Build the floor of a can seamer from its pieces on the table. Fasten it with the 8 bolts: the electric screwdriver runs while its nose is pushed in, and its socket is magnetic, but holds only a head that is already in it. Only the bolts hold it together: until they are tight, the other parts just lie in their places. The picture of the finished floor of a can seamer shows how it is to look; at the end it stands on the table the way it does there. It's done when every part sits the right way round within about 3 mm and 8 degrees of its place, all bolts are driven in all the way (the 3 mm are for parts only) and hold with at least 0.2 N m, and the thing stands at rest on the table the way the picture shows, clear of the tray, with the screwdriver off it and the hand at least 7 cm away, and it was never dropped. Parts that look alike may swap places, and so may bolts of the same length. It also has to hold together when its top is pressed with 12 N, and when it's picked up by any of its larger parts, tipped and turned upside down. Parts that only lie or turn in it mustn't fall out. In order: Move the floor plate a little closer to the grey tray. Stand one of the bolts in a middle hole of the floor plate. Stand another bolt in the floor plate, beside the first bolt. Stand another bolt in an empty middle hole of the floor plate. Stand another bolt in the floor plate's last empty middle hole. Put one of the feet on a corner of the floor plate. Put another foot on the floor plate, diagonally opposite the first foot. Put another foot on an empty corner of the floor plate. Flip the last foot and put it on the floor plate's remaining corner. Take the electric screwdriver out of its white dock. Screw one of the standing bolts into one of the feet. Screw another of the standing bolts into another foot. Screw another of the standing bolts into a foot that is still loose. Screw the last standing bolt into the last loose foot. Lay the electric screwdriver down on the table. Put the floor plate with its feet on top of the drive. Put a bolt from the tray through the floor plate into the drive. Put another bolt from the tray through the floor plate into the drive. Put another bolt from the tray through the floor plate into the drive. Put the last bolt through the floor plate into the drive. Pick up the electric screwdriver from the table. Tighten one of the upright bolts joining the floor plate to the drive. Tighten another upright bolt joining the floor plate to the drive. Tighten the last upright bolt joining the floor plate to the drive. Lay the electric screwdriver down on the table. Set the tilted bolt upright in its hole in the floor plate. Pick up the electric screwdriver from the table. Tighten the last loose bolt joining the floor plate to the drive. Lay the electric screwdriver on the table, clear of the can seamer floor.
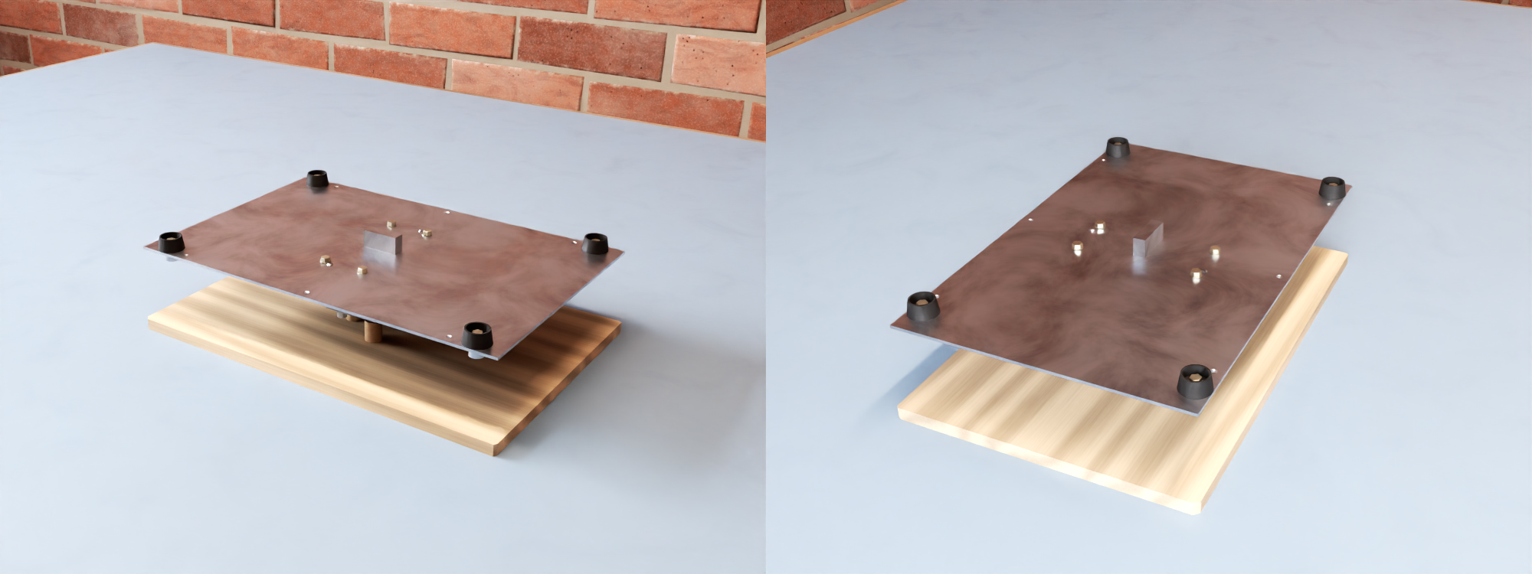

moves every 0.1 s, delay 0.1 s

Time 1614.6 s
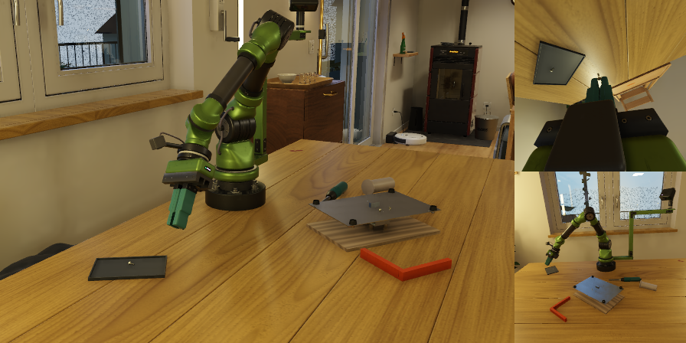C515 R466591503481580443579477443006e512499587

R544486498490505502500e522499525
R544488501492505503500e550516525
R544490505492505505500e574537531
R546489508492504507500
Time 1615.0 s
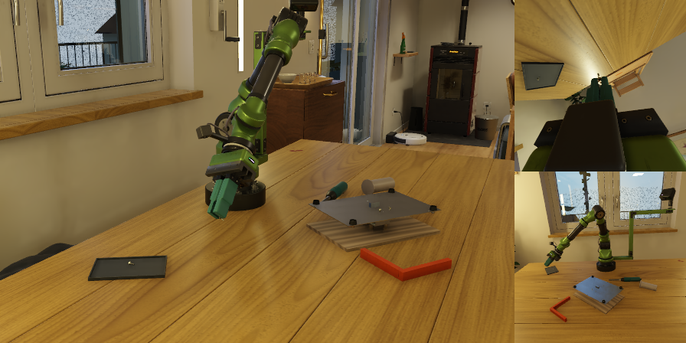C515 R485585503473569433575471441006e524500600

R545489514494502507500
R544490520497499505500
R541492525500496504500
R540494527502493503500
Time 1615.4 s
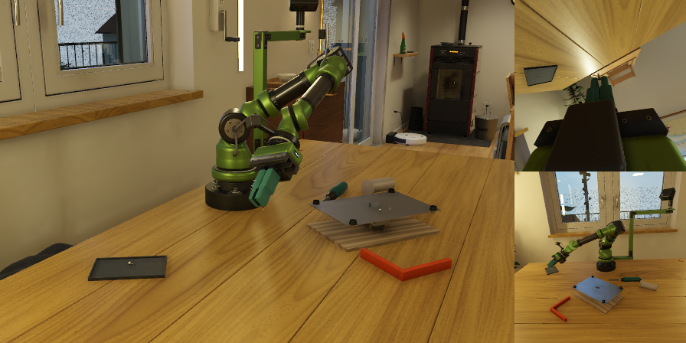C515 R505580509465559427576473441006e553524620

R538496529502492503500
R535497532500491504500
R534498534498491506500
R534499535496491507500
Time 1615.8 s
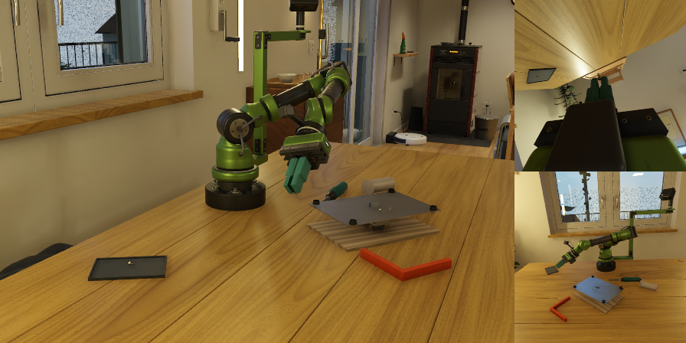C515 R522577522471558424584478451006e555533641

R527501528496493506500
R516502517497496504500
R508502509499497502500
R506501507499498502500
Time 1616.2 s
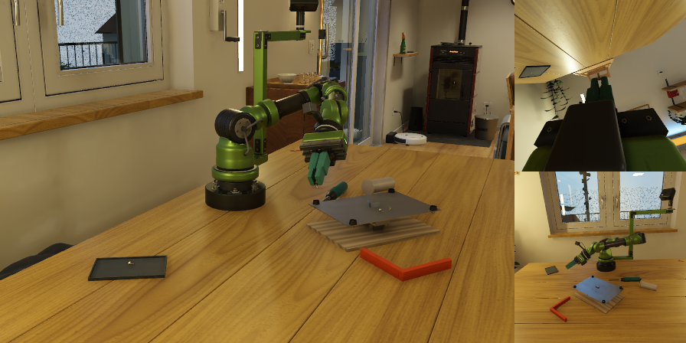C515 R533577534474550418591483461006e552545659

R506501508498499502500
R503500508498500502500e502545509
R505500508499499501500e505578503
R510501508498496502500e500576498
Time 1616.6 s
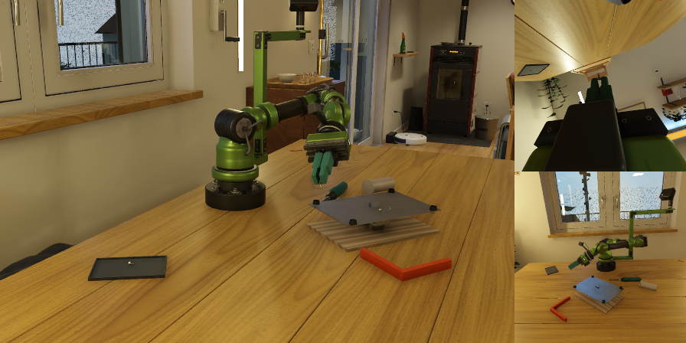C515 R535577538474548416592484463006e552555664

R511501508498496502500e494552499
R509501510498497502500e491549496
R511500513497497503500e485561490
R512500512497497503500e484553489
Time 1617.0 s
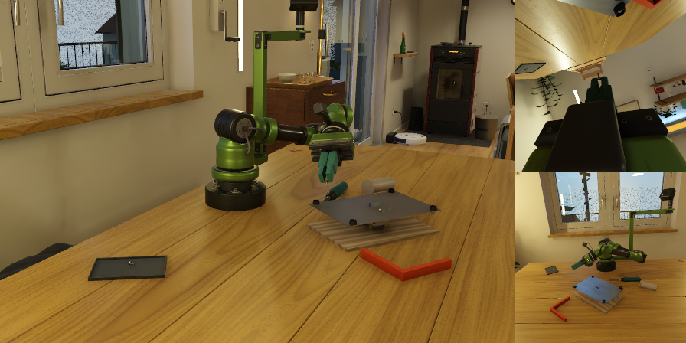C515 R540577542478544413594486469006e550583663

R507500507498498502500
hold
hold
hold
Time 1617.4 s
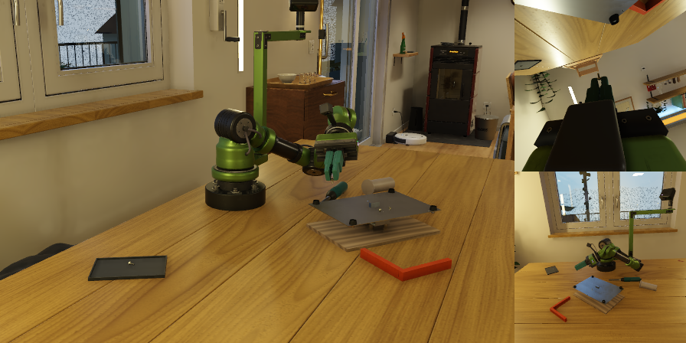C515 R543577545479540411595487472006e545598660

hold
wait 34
R500497500
R500490500
R500481500e509489495
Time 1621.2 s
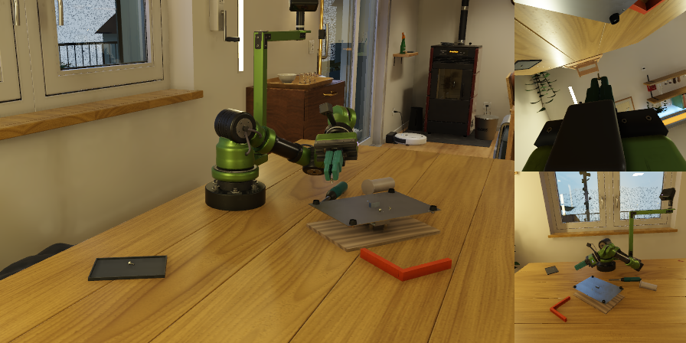C515 R543577545479540411595487472006e545597660

R501472500
R502470498502499500500
R504475495507497501500
R505486493511495501500
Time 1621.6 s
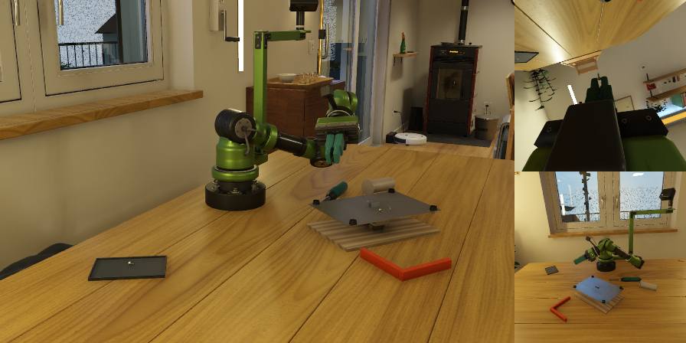C515 R543566545480542412595488472006e551588658

R506501493514493501500e513464490
R508512494515491501500
R510518496516490500500
R511520498516489499500
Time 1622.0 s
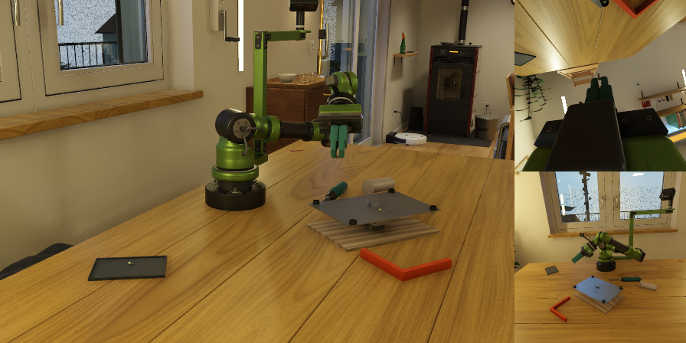C515 R546565542487559420598495480006e557572654

R512521501515489497500
R513522504514488496500
R514521506513488496500e501478494
R516519507512488495500
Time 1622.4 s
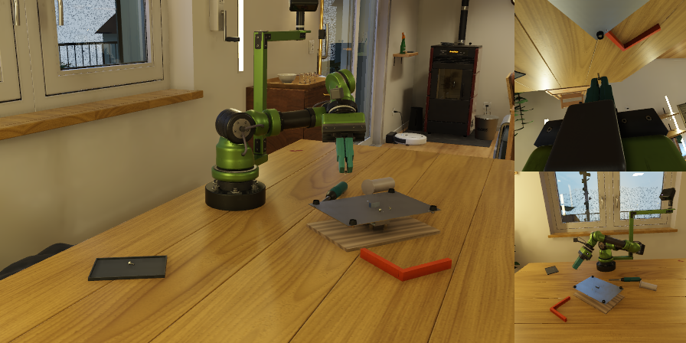C515 R551574542502576435600494496006e558559652

R518516508511487493500
R518514510510487492500
R519512511509487491500
R522509512508487489500
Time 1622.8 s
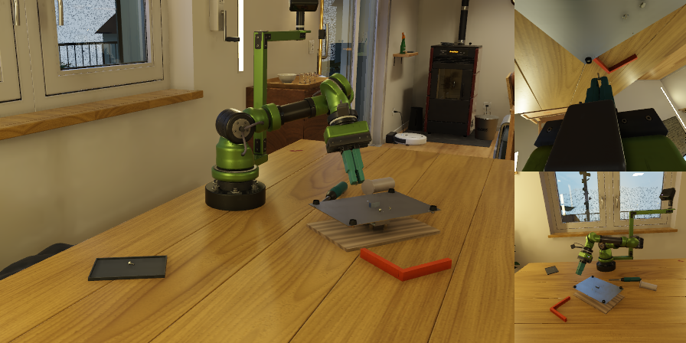C515 R559582546521585451598484514006e558549650

R523505514506487488500
R523502514505488487500e495481498
R524499514503488486500
R524496513501489485500
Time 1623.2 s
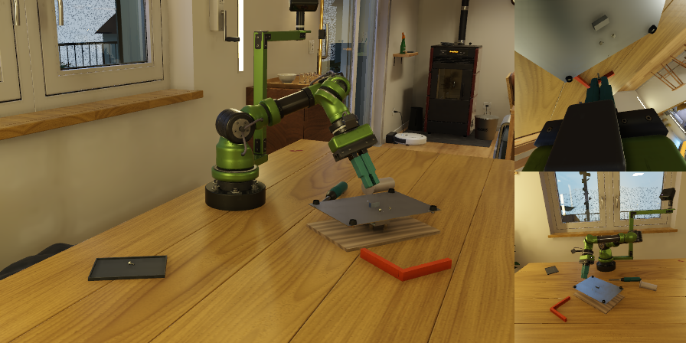C515 R569585552544583466589465530006e555539648

R524493513500491484500
R524491512498492484500
R524490510496493484500e495493503
R523488508495494483500
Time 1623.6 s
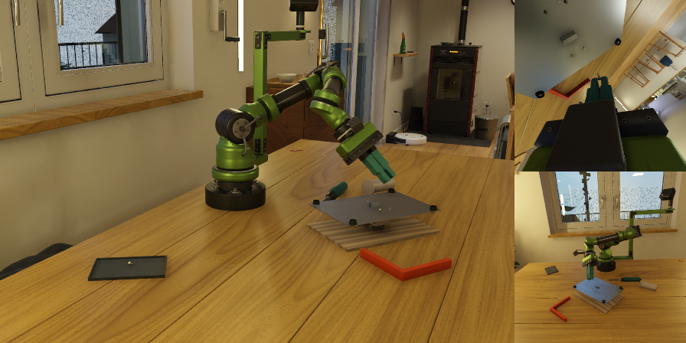C515 R580582557567570474573446542006e552532649

R521485507493496483500
R519484505492499484500
R518483503491501484500e498507512
R515483502489502485500
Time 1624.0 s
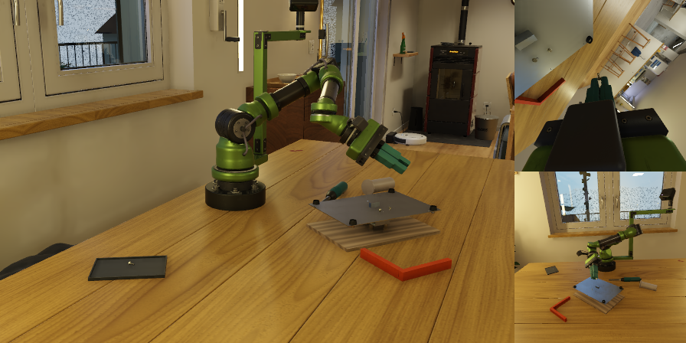C515 R589576560583548472555435552006e550530652

R512484501489504486500
R509486499490506488500
R506489499491506491500
R503491498492505493500
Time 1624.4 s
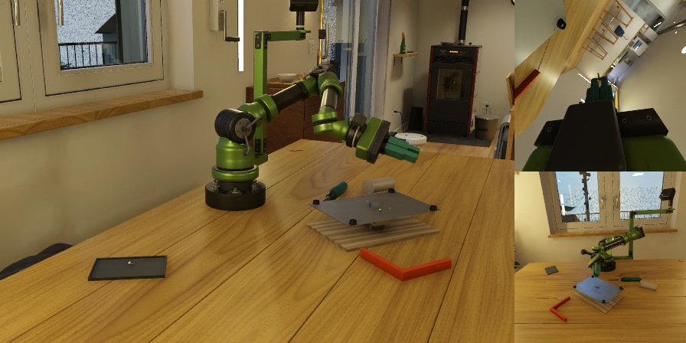C515 R595569561589524461544433560006e549536658

R502492497493505494500e489477500
R502492497492507494500e476437485
R501491497491510493500e473440482
R499491497490512494500e480462486
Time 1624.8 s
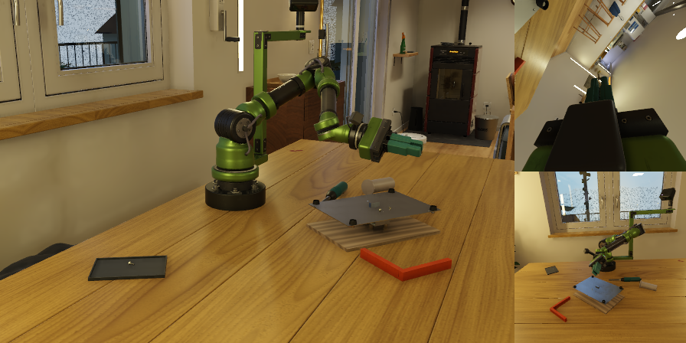C515 R596565560587509451543436564006e544526658

R497492497490513496500e486477491
R494494497490515497500e490485494
R492495497490516498500e493490496
R491497497491516499500e495493497
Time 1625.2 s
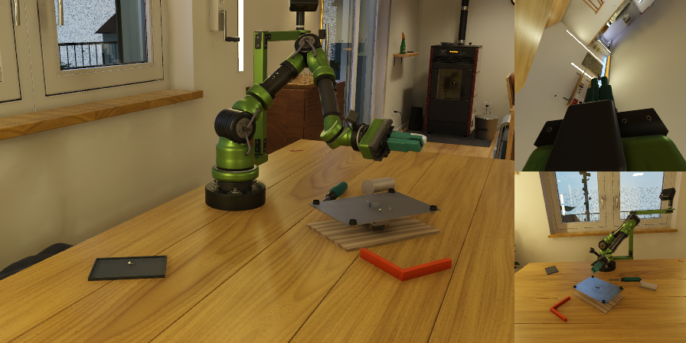C515 R594562558575495434551442563006e537514654

R489499497493517501500e497496499
R488500499494518502500e497497500
R487503501495518503500e498498500
R486505502497518504500e498497497
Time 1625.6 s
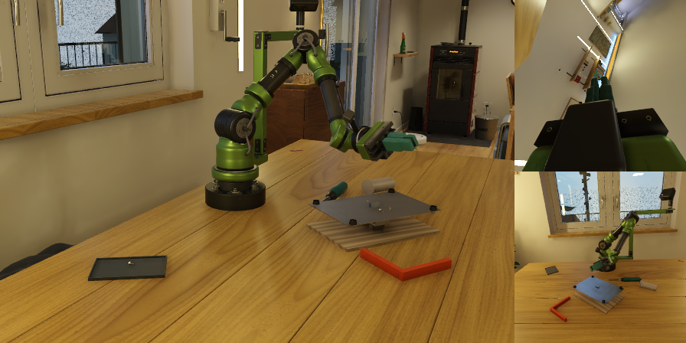C515 R590561558556487418567449554006e535512653

R484506503498517505500e498494493
R483506504499517507500e498493490
R484507505500517508500e499493488
R484509507501517509500e500493486
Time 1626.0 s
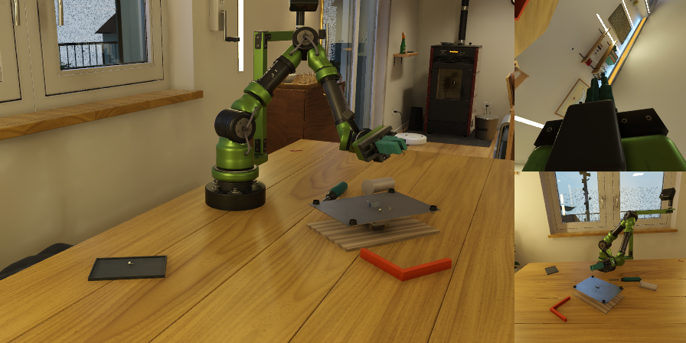C515 R583564559534488407583457536006e534509650

R485509509502516509500e500493485
R485510510504515509500e500494485
R485511511505515510500e500495485
R485512513506514511500e502497486
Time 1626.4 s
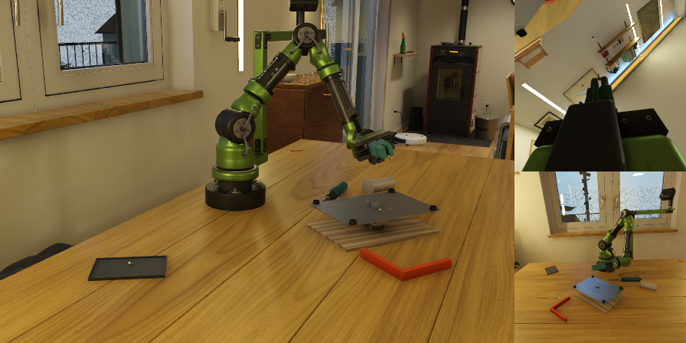C515 R576568563511494401594469513006e534506644

R485514515507513511500
R486517516508512511500
R487520517508511511500e507503489
R489525515508509510500e512505482
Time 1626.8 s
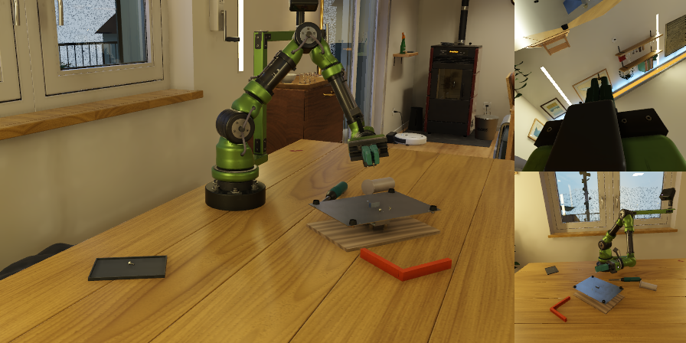C515 R570574570491505400599486491006e535506641

R492531511507507508500
R495532507504504505500e518517494
R497529503502501502500e518516491
R499523500
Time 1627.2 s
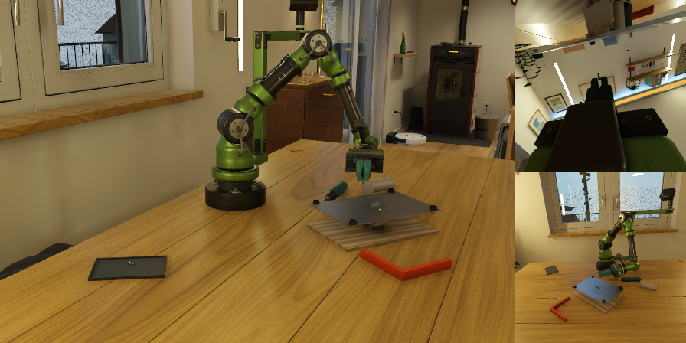C515 R566587575480512403598499479006e542511636

R500518499e511512493
R500512499
hold
hold
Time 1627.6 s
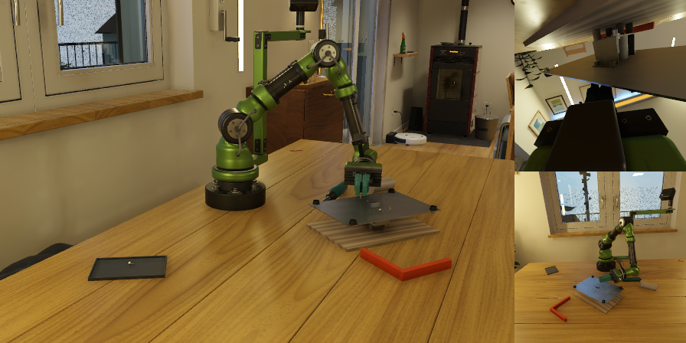C515 R565595575480513403598500479006e547516633

hold
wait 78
R501501501500501500500
R501502501
R501503501
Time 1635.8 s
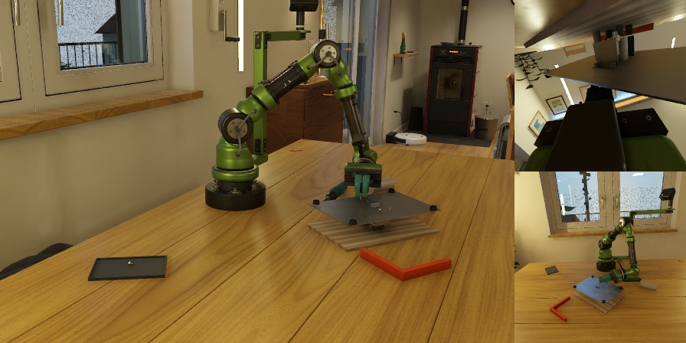C515 R566595575479513403598500479006e547516633

R501504500
R501504500
R500503500
R500502500
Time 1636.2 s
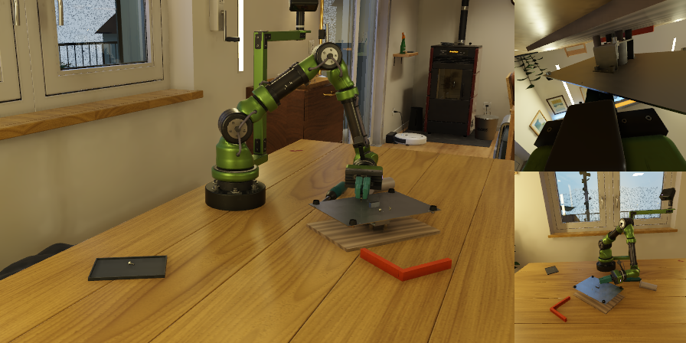C515 R566597575479513403598500479006e548518634

R500502499
hold
R500501500
R500501501
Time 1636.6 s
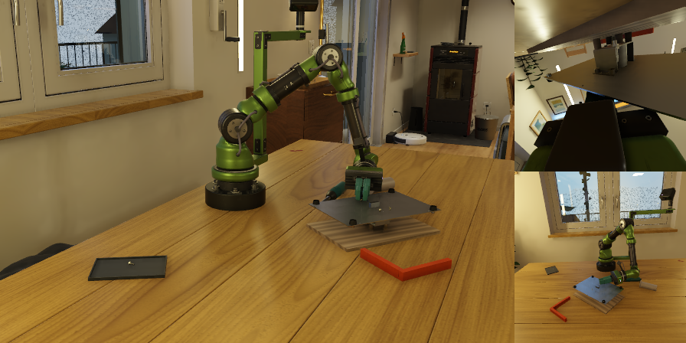C515 R566598575479513403598500479006e548518634

hold
R499501501
R499502500
R500502499
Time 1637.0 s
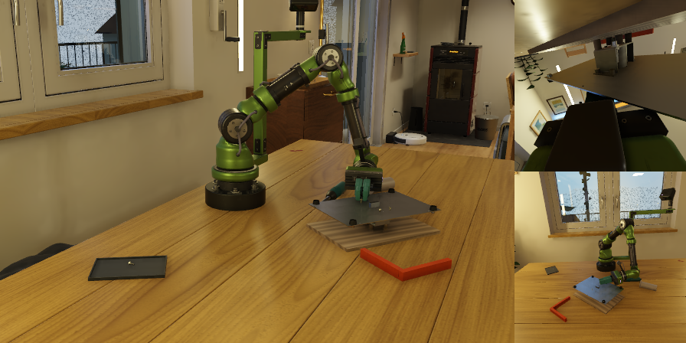C515 R566598575479513403598500479006e549519634

R501501499
R501501500
R500502501
hold
